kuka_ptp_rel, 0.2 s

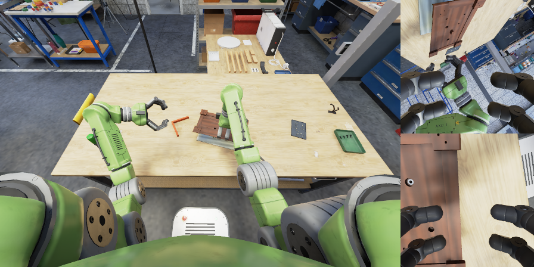R joints -11 -8 78 41 60 -149 -92, 508 -122 197, -4 -3 -100, -96 28 3, 47, tips 19 -32 131, 18 32 131, -18 32 130, -18 -32 131. L joints 26 -6 44 85 120 -133 -137, 522 156 324, 35 -85 -40, 84 9 54, 45, tips 18 31 131, 18 -31 130, -18 -30 130, -18 31 130. Torso joints 738. Base. Camera 103 1 811, 55 0 -84, 1 -100 0

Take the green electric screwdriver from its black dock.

R: GRIP(47.5)
L: PTP_REL {A1 1.99, A2 2.35, A3 1.78, A4 -4.91, A5 -4.78, A6 -2.75, A7 12.46}
L: GRIP(45.3)
